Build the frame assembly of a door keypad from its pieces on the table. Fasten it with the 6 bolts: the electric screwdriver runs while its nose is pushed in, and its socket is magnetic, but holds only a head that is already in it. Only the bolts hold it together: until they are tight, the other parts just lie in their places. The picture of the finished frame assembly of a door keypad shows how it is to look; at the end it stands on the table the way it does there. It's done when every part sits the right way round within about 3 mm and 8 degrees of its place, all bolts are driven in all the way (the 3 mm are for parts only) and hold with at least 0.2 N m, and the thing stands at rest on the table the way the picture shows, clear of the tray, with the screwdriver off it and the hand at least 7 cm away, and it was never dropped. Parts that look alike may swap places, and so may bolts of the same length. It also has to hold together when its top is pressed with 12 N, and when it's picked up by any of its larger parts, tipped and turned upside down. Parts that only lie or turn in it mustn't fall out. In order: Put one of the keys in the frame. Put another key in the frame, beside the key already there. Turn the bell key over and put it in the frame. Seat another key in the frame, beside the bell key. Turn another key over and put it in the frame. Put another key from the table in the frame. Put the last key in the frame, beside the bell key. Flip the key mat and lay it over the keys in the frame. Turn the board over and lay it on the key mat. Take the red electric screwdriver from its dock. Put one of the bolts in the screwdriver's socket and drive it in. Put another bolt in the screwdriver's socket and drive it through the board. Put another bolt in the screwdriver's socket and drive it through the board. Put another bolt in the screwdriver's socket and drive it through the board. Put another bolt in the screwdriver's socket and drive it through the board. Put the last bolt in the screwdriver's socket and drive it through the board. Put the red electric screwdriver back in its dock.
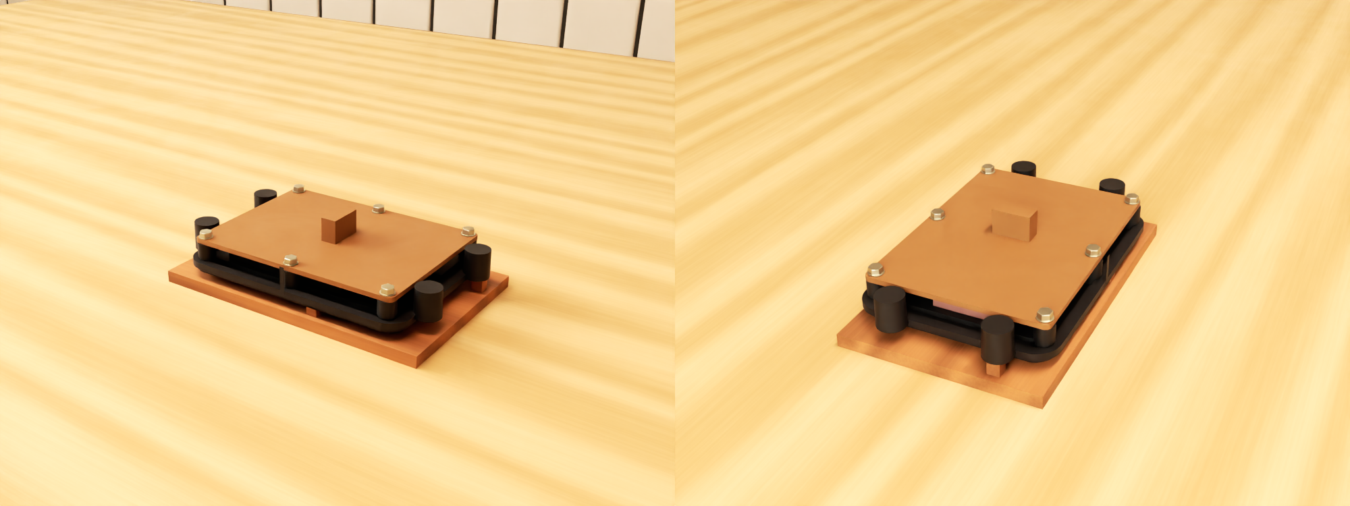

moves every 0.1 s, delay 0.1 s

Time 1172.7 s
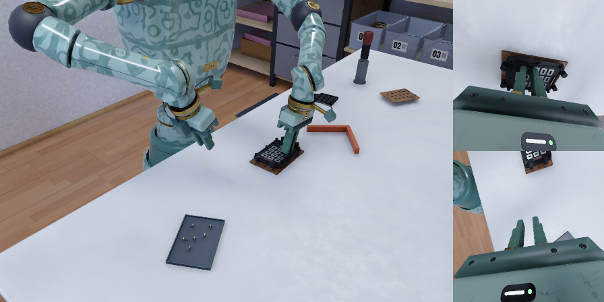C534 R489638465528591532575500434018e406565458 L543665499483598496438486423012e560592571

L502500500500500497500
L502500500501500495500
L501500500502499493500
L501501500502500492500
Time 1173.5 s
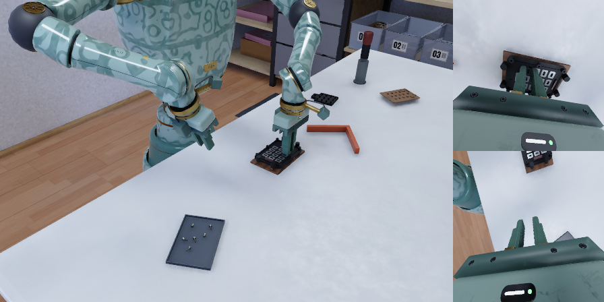C534 R489638465528591532575500434018e406565458 L543666499499600499437499422012e558590567

hold
hold
hold
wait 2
L499501500500500500514
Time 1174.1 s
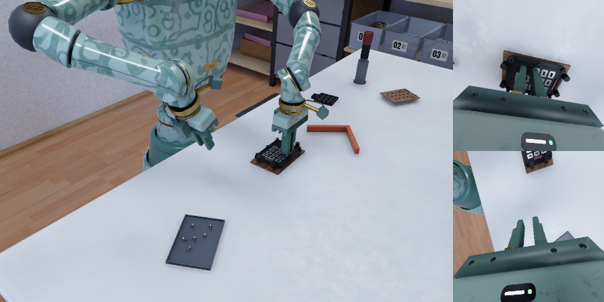C534 R489638465528591532575500434018e406565458 L543666499500600500437500422012e557590567

L499501500500500500505
hold
hold
L500499501
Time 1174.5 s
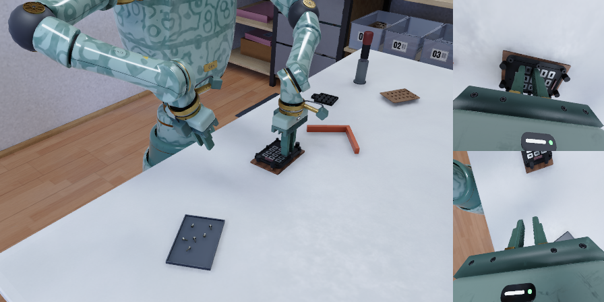C534 R489638465528591532575500434018e406565458 L543666498500600500437500422017e557590567

L500496501
L500493500
L500487501
L500482501
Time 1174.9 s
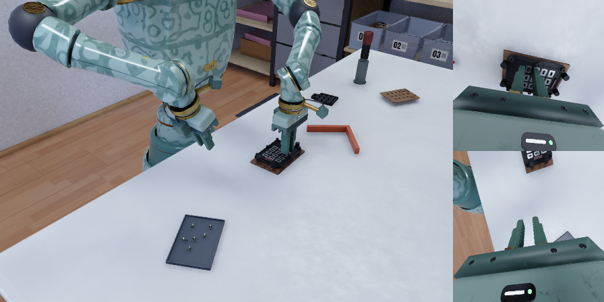C534 R489638465528591532575500434018e406565458 L543665499500600500437500422017e558589567

L499483500
L499488500
hold
hold
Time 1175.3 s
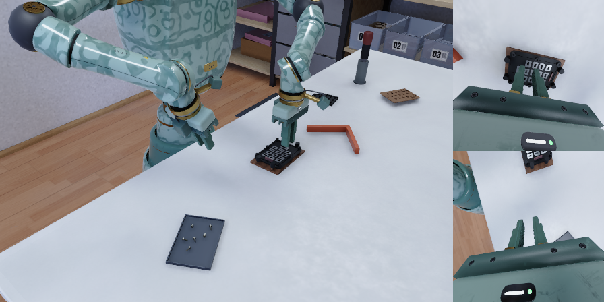C534 R489638465528591532575500434018e406565458 L543659499500600500437500422017e560586567

hold
hold
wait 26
L501498503500501500500
L503497507500502500500
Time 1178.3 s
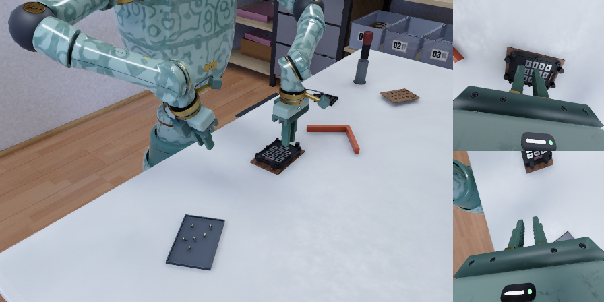C534 R489638465528591532575500434018e406565458 L543658499500600500437500422017e560586567

L508497516500505500540
L514496526500510500540
L519496536500516500540
L522498544501521500540
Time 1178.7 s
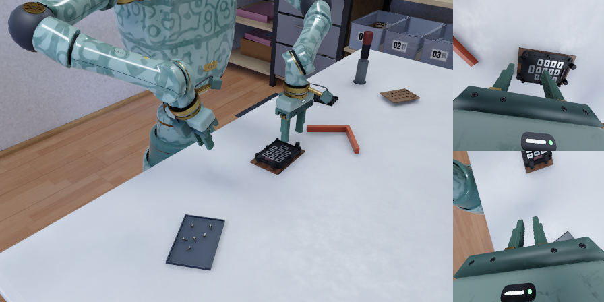C534 R489638465528590532575500434018e406565458 L546657505500600500431500428057e567585573

L523500549501524501523
L522500550501525501500
L522500550501525500500
L522500550501526500500
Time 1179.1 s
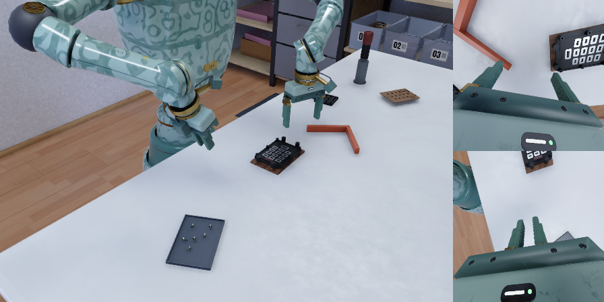C534 R489638465528590532575500434018e406565458 L557656527500600500409500459100e580581590

L523499549501526501500
L524500550501526501500
L524500550500525500500
L523501549500525500500
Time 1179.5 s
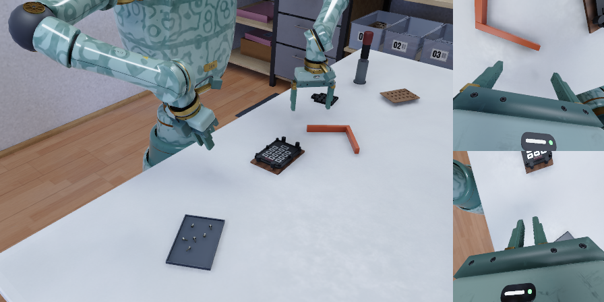C534 R489638465528590532575500434018e406565458 L566656546500600500400500491100e587576610

L523501548501525500500
L524500549501524500500
L523500547501521500500
L520502541501516500500
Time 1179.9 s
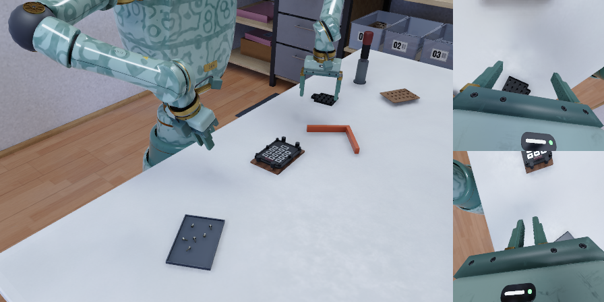C534 R489638465528590532575500434018e406565458 L577657569500600500405500532100e589570630

L516504533501511500500
L511503522500506500500
L506502512
hold
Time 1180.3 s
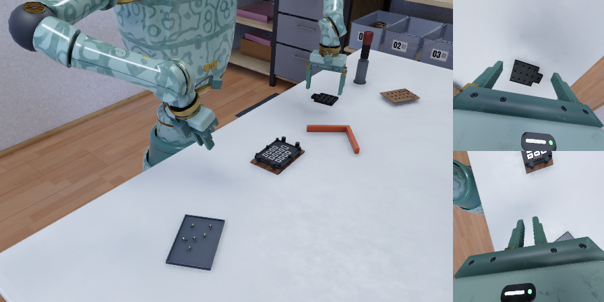C534 R489638465528591532575500434018e406565458 L583658581500600500411500545100e586567644

hold
hold
hold
hold
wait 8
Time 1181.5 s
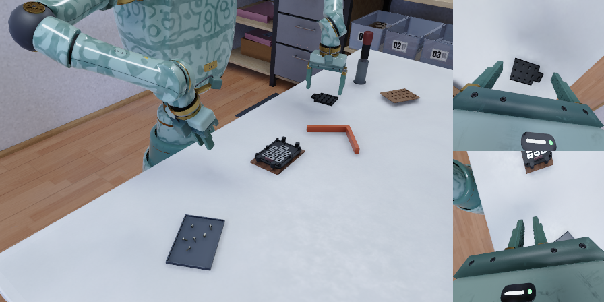C534 R489638465528591532575500434018e406565458 L584658582500600500410500545100e586567644

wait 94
L500500501500502500487
L500500502500506500500
L500501503500511500500
L500502504500519500500
L500502505500526500500
